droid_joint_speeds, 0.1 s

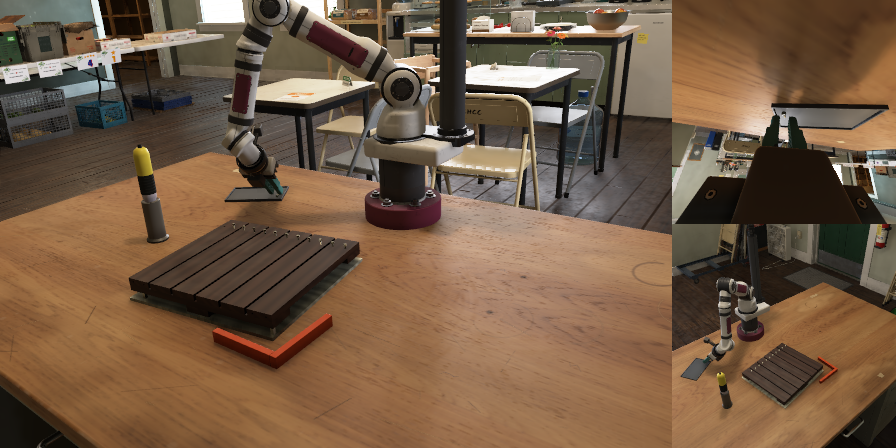R joints 51 50 116 -77 59 -34, 61 -338 26, -65 -27 -71, 39 -92 0, 12. Camera 1049 673 506, -71 -59 -38, -62 78 -7

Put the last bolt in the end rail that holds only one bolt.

[0.02, 0.03, 0.00, -0.03, -0.02, 0.03, 0.85]
